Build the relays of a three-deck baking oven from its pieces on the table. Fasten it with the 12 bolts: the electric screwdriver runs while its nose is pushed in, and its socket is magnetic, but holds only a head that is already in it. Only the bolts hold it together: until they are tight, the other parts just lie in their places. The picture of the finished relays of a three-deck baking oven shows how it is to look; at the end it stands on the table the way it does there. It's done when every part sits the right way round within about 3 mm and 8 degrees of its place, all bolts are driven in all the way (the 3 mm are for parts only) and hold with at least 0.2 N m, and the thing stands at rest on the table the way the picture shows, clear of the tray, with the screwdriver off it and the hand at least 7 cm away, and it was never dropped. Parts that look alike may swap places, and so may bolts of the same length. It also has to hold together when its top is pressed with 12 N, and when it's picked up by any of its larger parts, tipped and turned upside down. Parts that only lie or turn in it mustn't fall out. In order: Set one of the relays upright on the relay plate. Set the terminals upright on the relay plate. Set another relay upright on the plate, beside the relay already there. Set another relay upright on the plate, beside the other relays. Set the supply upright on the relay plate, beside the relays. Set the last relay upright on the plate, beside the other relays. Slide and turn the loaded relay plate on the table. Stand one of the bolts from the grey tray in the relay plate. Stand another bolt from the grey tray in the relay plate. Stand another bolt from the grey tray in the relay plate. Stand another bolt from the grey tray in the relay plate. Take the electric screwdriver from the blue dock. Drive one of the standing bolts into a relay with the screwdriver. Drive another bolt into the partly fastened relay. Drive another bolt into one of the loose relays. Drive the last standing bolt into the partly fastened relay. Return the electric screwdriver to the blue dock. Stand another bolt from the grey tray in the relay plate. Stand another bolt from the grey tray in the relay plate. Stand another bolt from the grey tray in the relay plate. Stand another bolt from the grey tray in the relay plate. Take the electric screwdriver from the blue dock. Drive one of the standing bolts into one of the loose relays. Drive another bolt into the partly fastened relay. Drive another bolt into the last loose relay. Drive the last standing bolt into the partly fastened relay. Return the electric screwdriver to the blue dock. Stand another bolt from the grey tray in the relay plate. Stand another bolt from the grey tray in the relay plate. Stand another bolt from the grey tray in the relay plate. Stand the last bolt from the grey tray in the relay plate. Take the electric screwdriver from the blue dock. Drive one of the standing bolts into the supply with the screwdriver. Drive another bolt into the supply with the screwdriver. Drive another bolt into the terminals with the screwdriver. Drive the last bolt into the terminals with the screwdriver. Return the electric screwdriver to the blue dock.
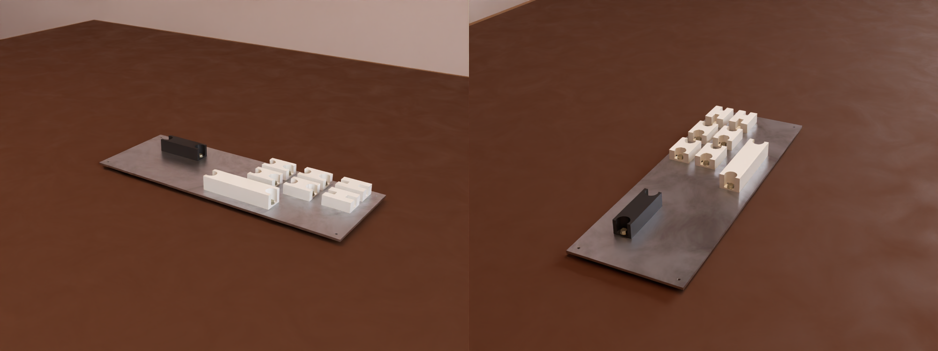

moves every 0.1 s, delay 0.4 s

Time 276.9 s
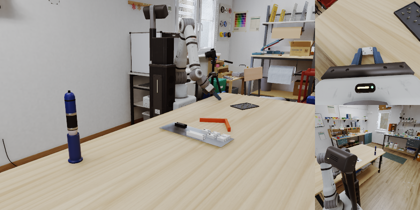C515 R603599653571570505508500400031e549478697

R500498501499500523500
R501499500498500526500
R502499499497500528500
R502499500497500529500
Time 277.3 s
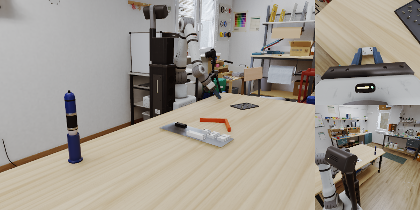C515 R603597653562578505508500400031e549477702

R501500500497500529500
R500501499497500530500
R500501499497501530500
R500500499497501529500
